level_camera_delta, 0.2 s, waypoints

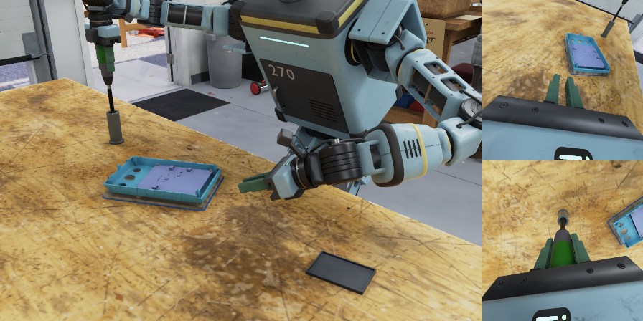R -401 354 1381, -1 100 -1, 74 0 -67, 34. L 9 473 860, -82 42 39, 43 0 90, 13. Base. Camera 597, 0 44 90, 100 1 0

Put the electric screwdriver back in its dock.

R501516499500500500490 L500500500
